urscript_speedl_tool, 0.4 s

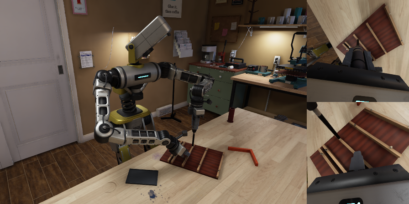R 191 644 876, 66 68 32, 45 -1 -89, 0. L 239 515 963, 0 100 0, 18 1 -98, 29. Base. Camera 679, 0 36 93, 100 0 0

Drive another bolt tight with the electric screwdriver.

speedl(in_tool([0.000, 0.000, 0.000, 0.00, 0.00, 0.00]), a=5) # right
rq_move(254) # right
speedl(in_tool([0.001, -0.002, 0.014, 0.00, 0.00, 0.00]), a=5) # left
rq_move(254) # left
set_base([0.000, 0.000, 0.000])
